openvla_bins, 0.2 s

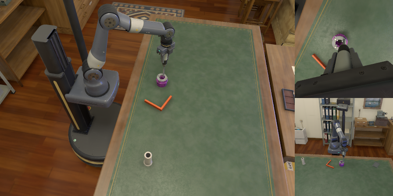R 112 -246 1425, 0 60 80, 74 -54 40, 32. Base. Camera 1205, 0 -59 -80

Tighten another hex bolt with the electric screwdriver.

128 128 128 128 128 128 0 128 128 128
